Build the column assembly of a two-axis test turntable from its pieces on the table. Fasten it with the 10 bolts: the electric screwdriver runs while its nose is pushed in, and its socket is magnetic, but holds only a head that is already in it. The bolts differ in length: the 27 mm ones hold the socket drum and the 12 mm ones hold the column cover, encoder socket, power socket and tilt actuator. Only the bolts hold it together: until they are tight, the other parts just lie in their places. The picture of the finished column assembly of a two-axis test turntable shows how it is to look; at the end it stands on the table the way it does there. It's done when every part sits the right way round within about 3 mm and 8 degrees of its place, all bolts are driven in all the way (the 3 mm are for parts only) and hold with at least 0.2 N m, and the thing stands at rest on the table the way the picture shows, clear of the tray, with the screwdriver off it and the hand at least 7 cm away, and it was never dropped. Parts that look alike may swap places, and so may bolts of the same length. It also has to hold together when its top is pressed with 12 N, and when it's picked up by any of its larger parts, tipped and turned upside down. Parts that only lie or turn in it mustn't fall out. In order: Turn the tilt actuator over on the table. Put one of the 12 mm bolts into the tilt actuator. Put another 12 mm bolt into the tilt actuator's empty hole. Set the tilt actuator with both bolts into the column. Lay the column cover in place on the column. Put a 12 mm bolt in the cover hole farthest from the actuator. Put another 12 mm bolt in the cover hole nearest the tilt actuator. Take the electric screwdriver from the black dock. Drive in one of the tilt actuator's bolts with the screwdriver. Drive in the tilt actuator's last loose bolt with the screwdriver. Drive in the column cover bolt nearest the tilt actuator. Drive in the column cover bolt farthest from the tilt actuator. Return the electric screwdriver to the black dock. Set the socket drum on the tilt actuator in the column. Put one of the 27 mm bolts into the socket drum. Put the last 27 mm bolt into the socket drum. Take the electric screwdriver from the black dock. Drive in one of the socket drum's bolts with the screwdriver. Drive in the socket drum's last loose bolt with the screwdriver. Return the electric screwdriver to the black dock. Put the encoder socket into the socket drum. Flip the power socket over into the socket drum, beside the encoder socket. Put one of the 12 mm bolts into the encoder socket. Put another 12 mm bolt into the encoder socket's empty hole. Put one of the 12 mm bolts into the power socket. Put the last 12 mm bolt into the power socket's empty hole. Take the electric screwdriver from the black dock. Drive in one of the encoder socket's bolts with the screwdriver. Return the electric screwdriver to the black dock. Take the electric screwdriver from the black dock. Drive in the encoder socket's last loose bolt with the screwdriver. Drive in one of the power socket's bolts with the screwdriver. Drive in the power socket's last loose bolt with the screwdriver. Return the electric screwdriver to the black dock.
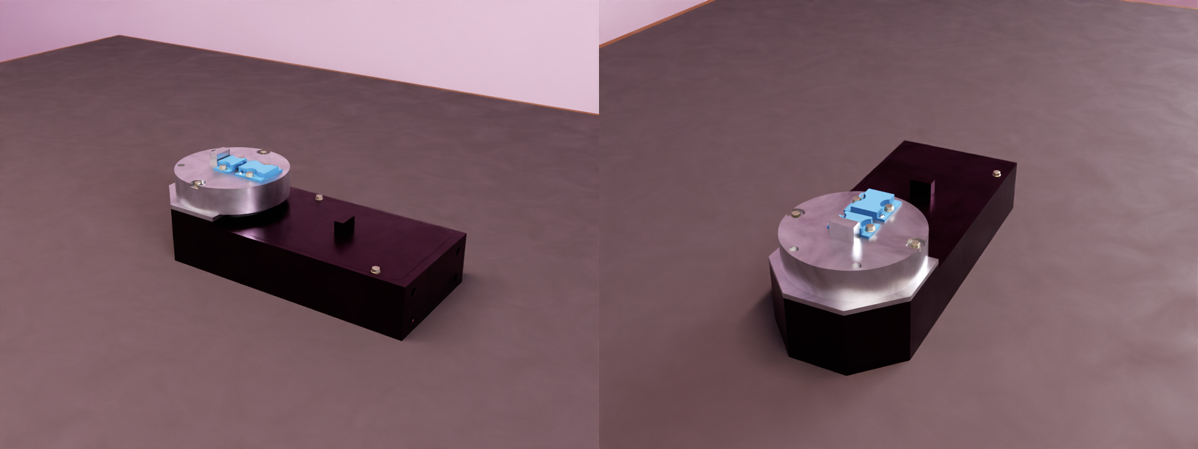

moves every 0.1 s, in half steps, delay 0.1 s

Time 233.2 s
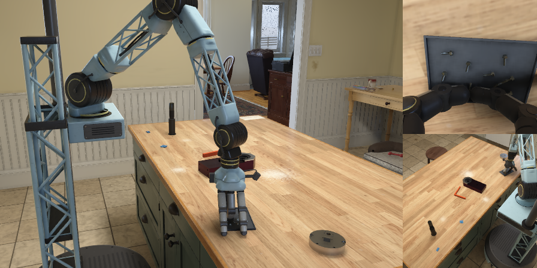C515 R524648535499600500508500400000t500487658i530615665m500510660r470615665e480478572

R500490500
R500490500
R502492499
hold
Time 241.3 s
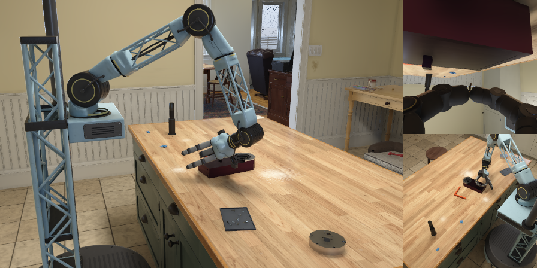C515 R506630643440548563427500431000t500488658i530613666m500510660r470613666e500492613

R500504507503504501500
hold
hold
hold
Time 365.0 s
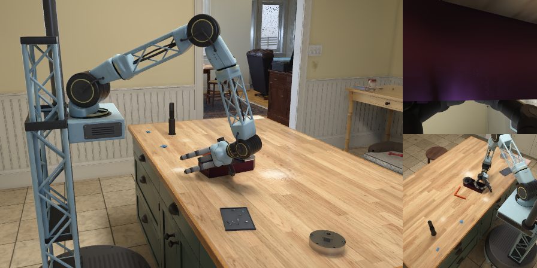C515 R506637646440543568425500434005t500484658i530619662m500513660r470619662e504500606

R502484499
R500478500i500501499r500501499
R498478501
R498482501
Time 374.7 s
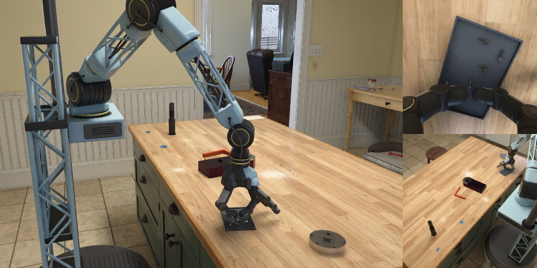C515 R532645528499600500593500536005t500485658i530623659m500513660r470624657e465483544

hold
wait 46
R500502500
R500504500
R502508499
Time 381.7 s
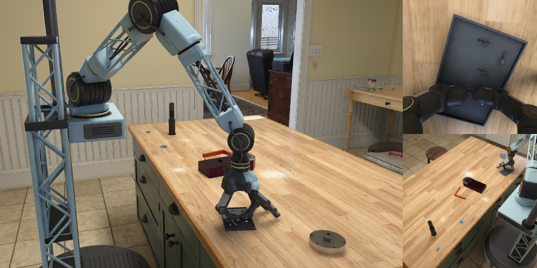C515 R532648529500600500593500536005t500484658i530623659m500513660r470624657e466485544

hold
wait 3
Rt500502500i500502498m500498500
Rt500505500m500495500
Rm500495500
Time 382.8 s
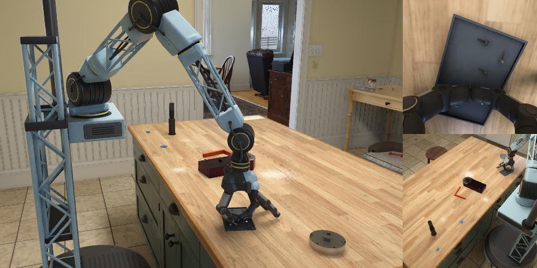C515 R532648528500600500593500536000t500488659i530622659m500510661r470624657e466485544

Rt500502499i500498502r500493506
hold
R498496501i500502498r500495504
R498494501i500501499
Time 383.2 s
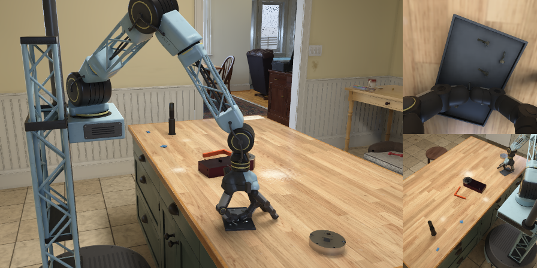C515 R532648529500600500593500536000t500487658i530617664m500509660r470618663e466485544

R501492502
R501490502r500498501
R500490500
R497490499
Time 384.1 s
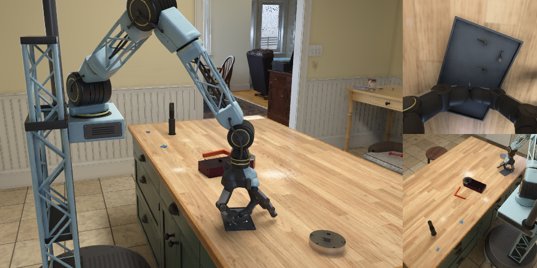C515 R532645529500600500593500536000t500487658i530615665m500510660r470613666e465483544

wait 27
Rt500502498
hold
hold
hold
hold
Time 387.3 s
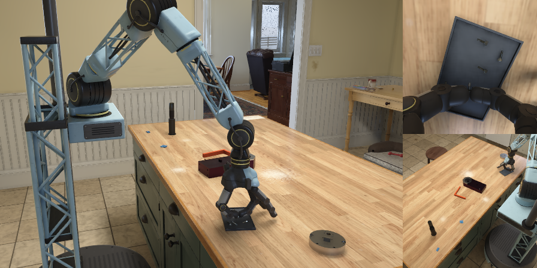C515 R532645529500600500593500536000t500487658i530615665m500510660r470613666e465483544

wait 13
R501496502
R499492503497500499500
R500484512494504499500
R500474523493506500500
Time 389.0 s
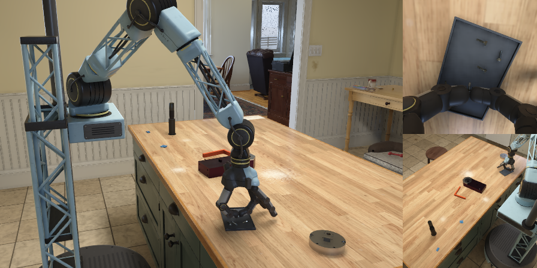C515 R532645529500600499593500536000t500487658i530615665m500510660r470613666e465483545

R503468538490510499500
R501464551486514499500
R501462563483516499500e521452591
R504460568481518500500e516456587
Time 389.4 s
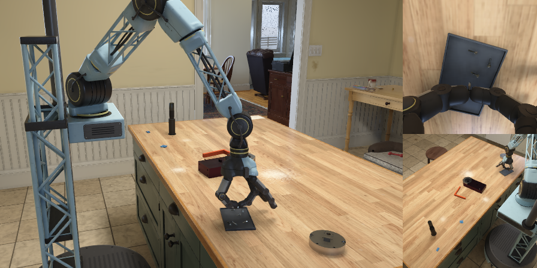C515 R532639536500600492596502528000t500487658i530615665m500510660r470613666e468475558

R503462566481518500500e515462589
R504466563479518501500
R506468562479516501500
R506474562480516503500
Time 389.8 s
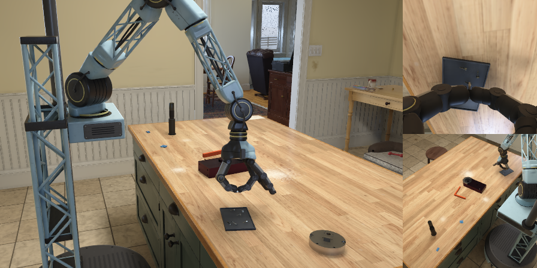C515 R533631549499598479599504515000t500487658i530615665m500510660r470613666e472466577

R506480562480518503500
R505482565480518503500e521498588
R504486571480520505500
R505488572478522506500
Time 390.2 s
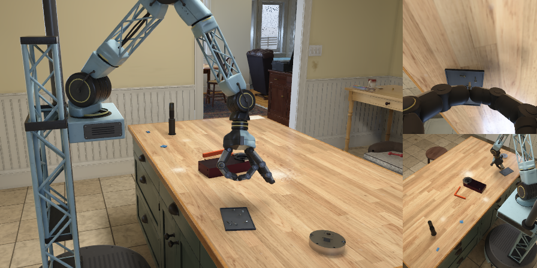C515 R534626562495594466600506501000t500487658i530615665m500510660r470613666e476463597

R508490582475524506500
R508488589474526507500
R508488596473528510500t500502499
R510490600472528512500
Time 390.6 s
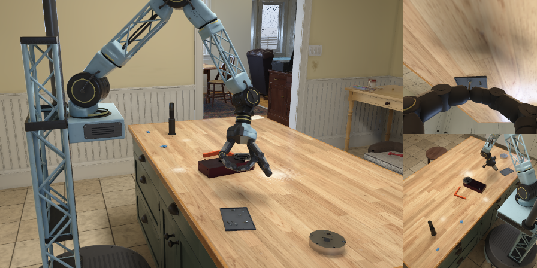C515 R535623578485587453598508483000t500487658i530615665m500510660r470613666e481467617

R511492601472528512500e540556581
R512494599472530512500
R512496596472530515500
R512498599474530519500
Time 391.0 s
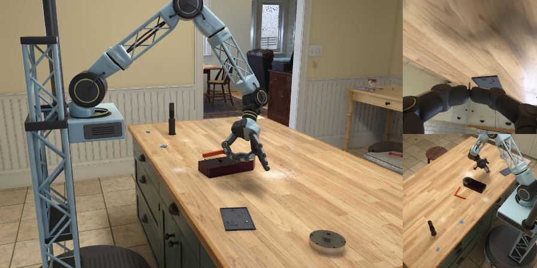C515 R536620599468575442591509460000t500487658i530615665m500510660r470613666e489477634

R510506597476530517500
R508514594478530518500
R509522591478530518500e548608543
R510528588481528519500
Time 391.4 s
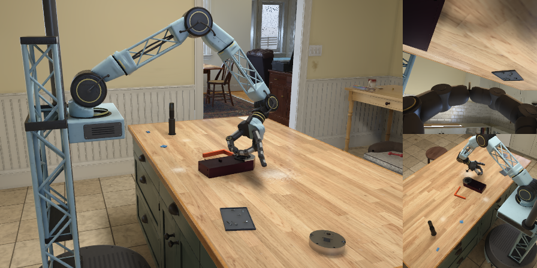C515 R538620619447559439579509440000t500487658i530615665m500510660r470613666e497494648

R507528573483526518500
R505526558485520514500
R503520538492514510500
R500516523497510507500
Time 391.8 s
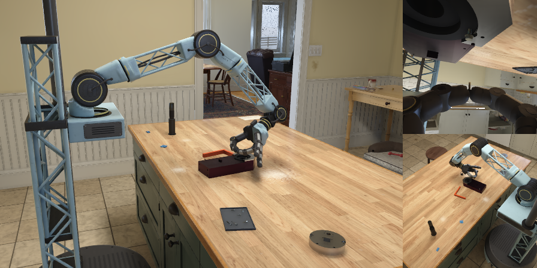C515 R540625635431545443567508426000t500487658i530615665m500510660r470613666e504515655

R501510509
R499506503
hold
R500500500500500500500
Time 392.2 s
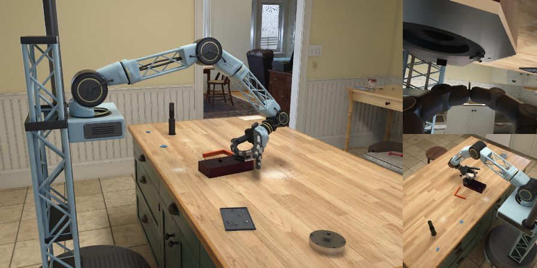C515 R540627638428542445563508423000t500487658i530615665m500510660r470613666e506521656

hold
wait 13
R500502500
R499506498
R498512501m500498500
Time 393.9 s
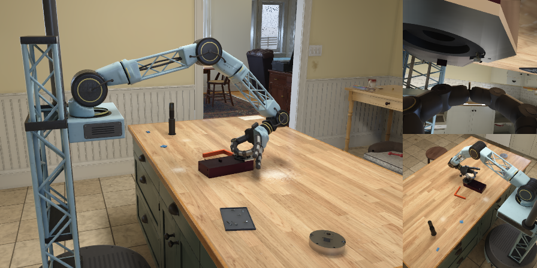C515 R540627638428542445563508423000t500487658i530615665m500510660r470613666e506521656

R498516501
R498518501
R498520501
R497520499
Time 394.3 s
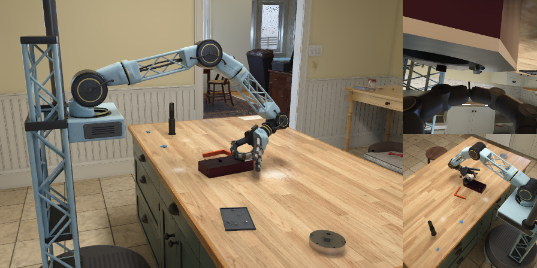C515 R540630638428542445563508423000t500487658i530615665m500510661r470613666e507523656

R497518499m500497499
R499514498
R500510500
R500506500
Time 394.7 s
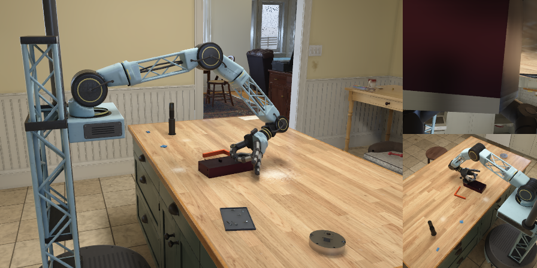C515 R539634638428542445563508423000t500487658i530615665m500509661r470613666e507526657

R498504501
R500504500
hold
R501502497
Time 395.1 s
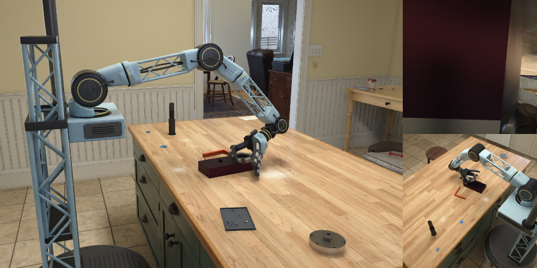C515 R539635638428542445563508423000t500487658i530615665m500509661r470613666e507527657

R499502498
R499502498
hold
R499502498
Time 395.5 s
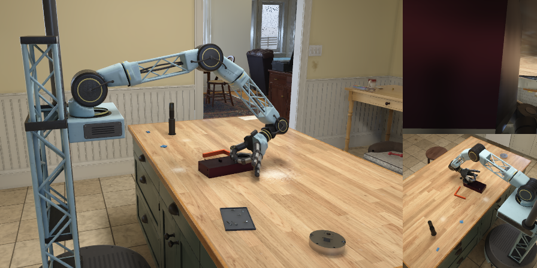C515 R539636638428542445563508423000t500487658i530615665m500509661r470613666e507527657

hold
R499502498
hold
R500502500m500497498
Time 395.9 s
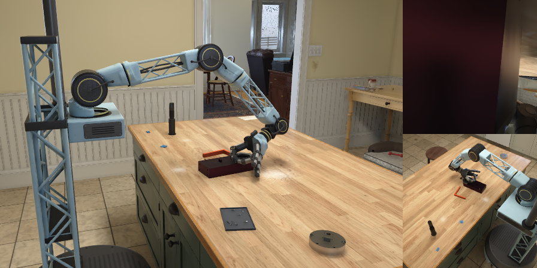C515 R539636638428542445563508423000t500487658i530615665m500509661r470613666e507527657

R501502502
hold
hold
hold
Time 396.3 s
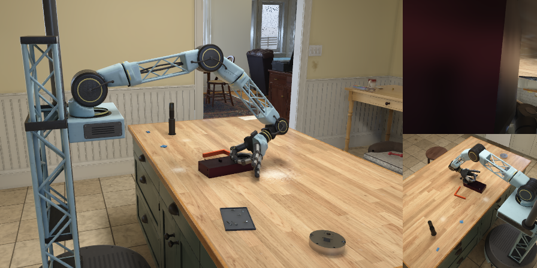C515 R539636638428542445563508423000t500487658i530615665m500509660r470613666e507528657

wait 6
R500498500m500498499
R500494500
R500490500r500501499
R500488500i500504497r500502499
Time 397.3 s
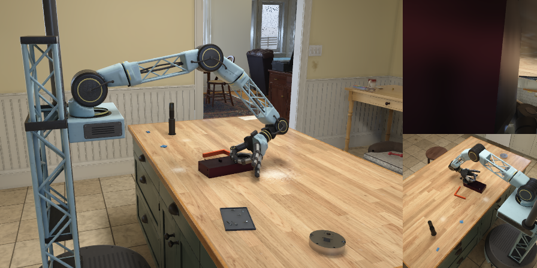C515 R539636638428542445563508423000t500487658i530615665m500509660r470613666e507527657

R500486500
R498486501i500504496r500502499
R498490501r500501499
Ri500502498r500501499
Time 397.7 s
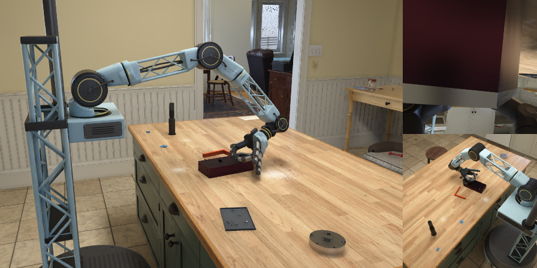C515 R539633638428542445563508423000t500487658i530618663m500509660r470616664e507525657

hold
Rr500501499
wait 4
Rr500501500
hold
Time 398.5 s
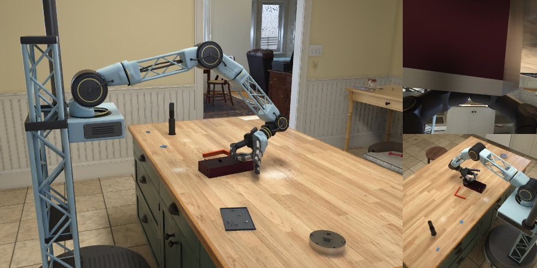C515 R539633638428542445563508423000t500487658i530616664m500509660r470617663e507525657

hold
Ri500505496r500502498
hold
hold
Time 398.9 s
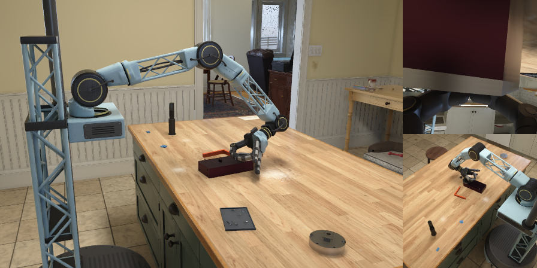C515 R539633638428542445563508423000t500487658i530617664m500509660r470618663e507525657

hold
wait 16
R499498498
R499494498
R501490497502500499500
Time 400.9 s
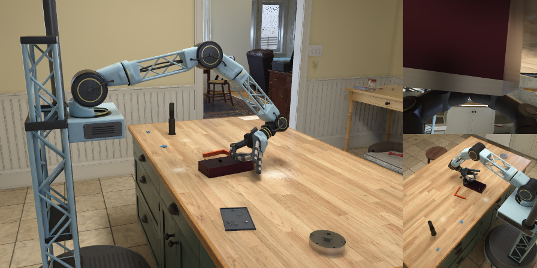C515 R539633638428542445563508423000t500487658i530621661m500509660r470617664e507525657

R500486493506500494500
R497486488511498491500
R495486480517496485500
R496490474522496482500
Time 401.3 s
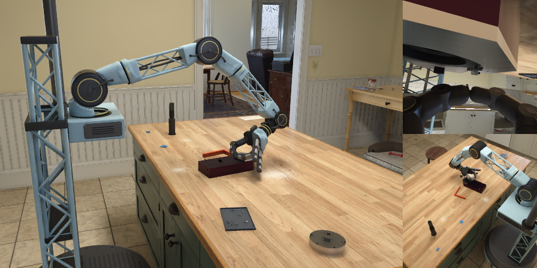C515 R539630637430547446564509424000t500487658i530621661m500509660r470617664e506519655

R496492470526496477500e480410449
R496498467529496475500
R495498465531496474500
R495498465531496474500
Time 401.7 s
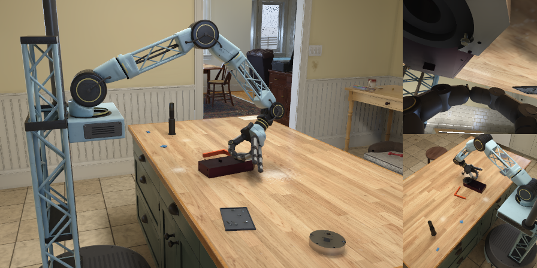C515 R538630631440565454568512428000t500487658i530621661m500509660r470617664e502501646

R494498464531496474500
R494500464531496474500
R493502462530496477500
R493504458530494477500
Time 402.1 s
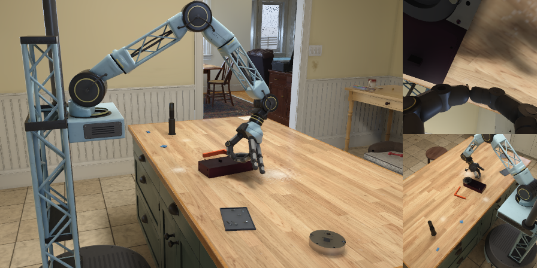C515 R537631624454583469573515434000t500487658i530621661m500509660r470617664e495485633

R492504446526490477500
R490504434522486479500
R488506423518482484500
R488508411513478487500
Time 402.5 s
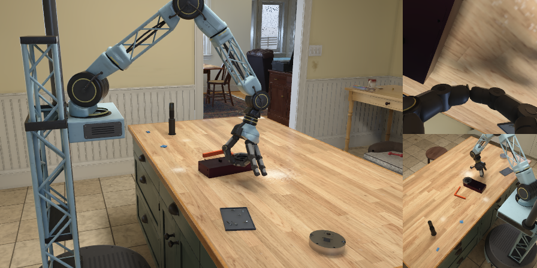C515 R536632613470594483580515442000t500487658i530621661m500509660r470616664e488474618

R489508406509476488500
R488510404509474488500e476484428
R488512401509472488500
R487514400510472489500
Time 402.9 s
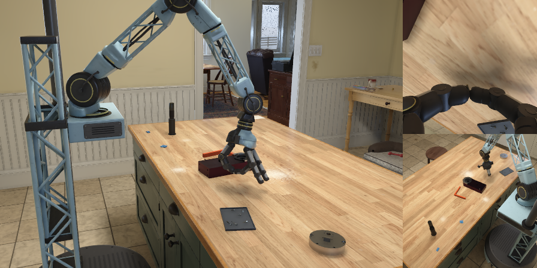C515 R534634594481597486590512459000t500487658i530621661m500509660r470616664e484470604

R486512401508474490500
R486510398510474489500
R485508399511474491500
R485510399509476492500
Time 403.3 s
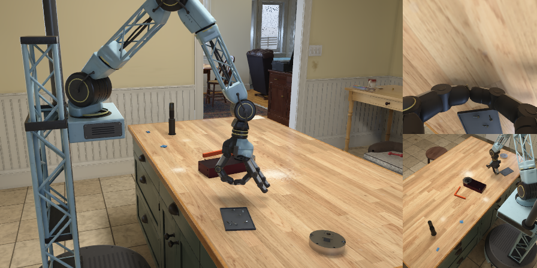C515 R531637573491599490597507479000t500487658i530621661m500509660r470616664e478469586

R487510400509478492500
R490510400507480493500
R490512403506484494500
R491516414507488496500
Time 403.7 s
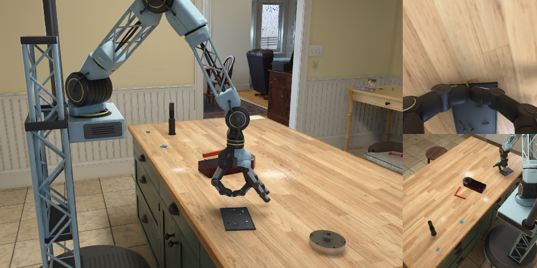C515 R529639552497600496600503496000t500487658i530621661m500509660r470616664e471471566

R492518430505492497500
R490520445503494498500
R493520469
R497516483
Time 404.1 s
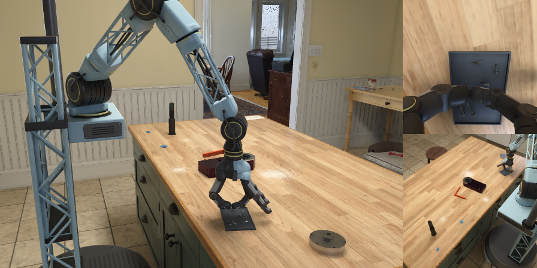C515 R527643536499600500600501504000t500487658i530621661m500509660r470616664e466477552

R500508496499500498500
R500502500
hold
hold
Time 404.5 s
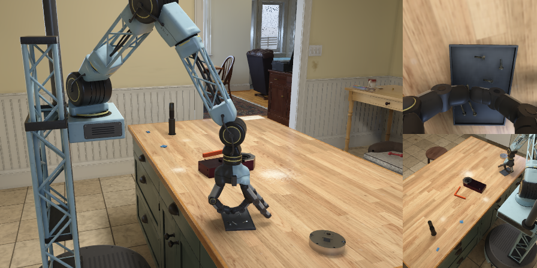C515 R526645534500600500600500504000t500487658i530621661m500509660r470616664e466478550

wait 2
R500502500
R500506500
R498510501
R498510501
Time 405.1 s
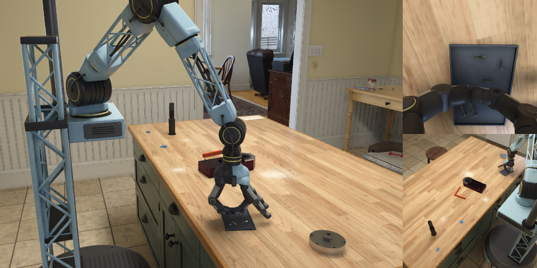C515 R526645534500600499600500504000t500487658i530621661m500509660r470616664e466479550

hold
R500502500
hold
hold
hold
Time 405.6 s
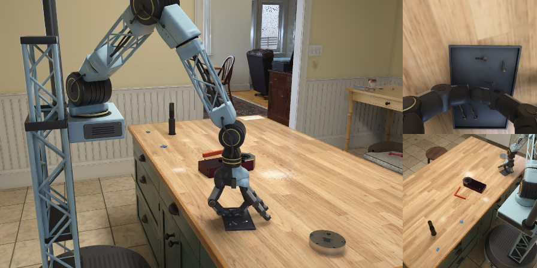C515 R526647534500600499600500504000t500487658i530621661m500509660r470616664e467480550

hold
R500500500
R500502500
R500504500
R500504500
R499504498
R499504498
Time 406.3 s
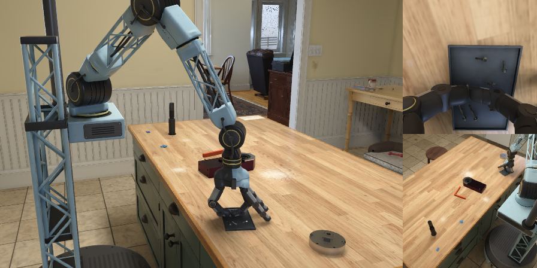C515 R526648534500600499600500504000t500487658i530621661m500509660r470616664e467480550

hold
hold
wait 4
Rt500501499m500499499r500503498
Rt500501500m500499500r500501500
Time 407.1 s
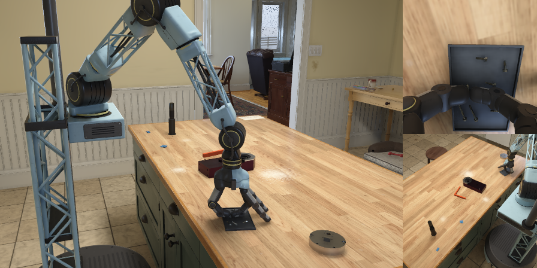C515 R526648534500600499600500504000t500487658i530621661m500509660r470616664e467480550

Rt500499500m500501500
Rr500499501
Rt500498500m500502500
Rt500497500i500501499m500504500r500502498
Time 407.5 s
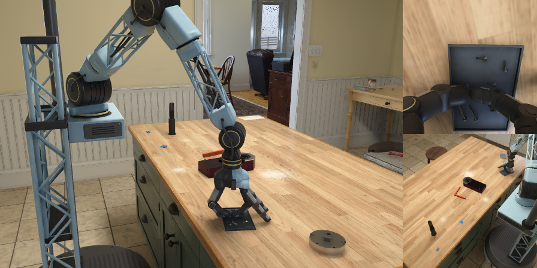C515 R526648534500600499600500504000t500486658i530621661m500510660r470616664e467480550

Ri500502498m500504500r500505496
Ri500503497r500506495
Ri500504496r500506495
hold
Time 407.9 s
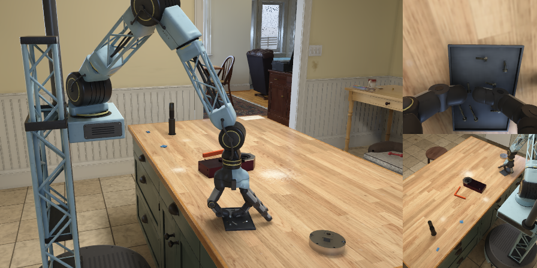C515 R526648534500600499600500504006t500484658i530620661m500514660r470621660e467480550

Ri500505496r500503497
R498496501
R498490501t500498500m500502500
R500484500t500494500m500506500r500503497
R500482500t500493500m500507500
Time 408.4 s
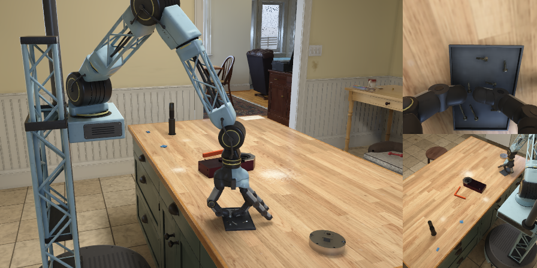C515 R526647534500600499600500504007t500484658i530624658m500514660r470622660e467480550

R500484500t500494500
R500486500
R500488500
R500492500
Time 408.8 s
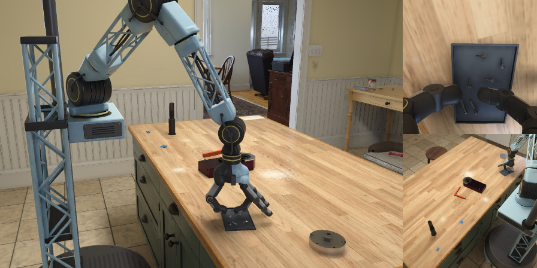C515 R526644534500600499600500504020t500477658i530625657m500521661r470622660e465477551

hold
hold
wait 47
R501500502500498500500t500503500m500498500r500503497
R500500500501494502500t500506500m500494500
